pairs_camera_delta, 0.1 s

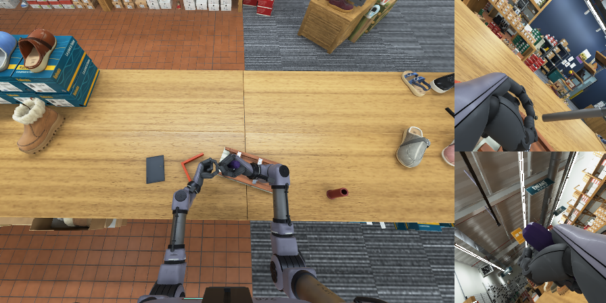R -34 78 570, -83 42 -36, -39 -91 -16, 0, tips 35 64 102, 21 39 66, 5 38 66, -11 34 62, -26 31 59. L -40 66 787, 93 -25 26, 35 84 -42, 0, tips 15 -41 108, 21 -51 110, 5 -44 65, -12 -42 58, -27 -39 53. Base. Head 0 69. Camera 1645, 0 -36 -93

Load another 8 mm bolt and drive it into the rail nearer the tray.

R: position x=+0 y=+0 z=+0 rotation rx=+0.3 ry=+0.2 rz=-0.1 thumb thumb_x=+0 thumb_y=+1 thumb_z=-1 index index_x=-2 index_y=+7 index_z=-7 middle middle_x=+3 middle_y=+9 middle_z=-9 ring ring_x=+3 ring_y=+8 ring_z=-8 little little_x=+1 little_y=+9 little_z=-13 | L: position x=+0 y=+0 z=+0 thumb thumb_x=+1 thumb_y=-3 thumb_z=-1 index index_x=+0 index_y=+3 index_z=-2 middle middle_x=+0 middle_y=+0 middle_z=+0 ring ring_x=+0 ring_y=+0 ring_z=+0 little little_x=+0 little_y=+0 little_z=+0 | base forward=+0 left=+0 turn_left=+0.0
